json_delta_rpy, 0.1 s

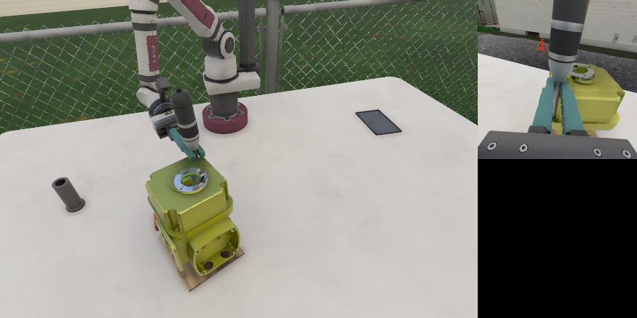R 421 -130 206, 92 36 -15, 36 -93 -3, 10. Camera 866 -125 561, -74 15 -65, 22 97 -4

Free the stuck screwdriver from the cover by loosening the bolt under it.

{"arm": {"position": {"x": 0.4, "y": 0.6, "z": 0.1}, "rotation": {"roll": 0.0, "pitch": 0.1, "yaw": 3.8}, "grip": 0.00}}
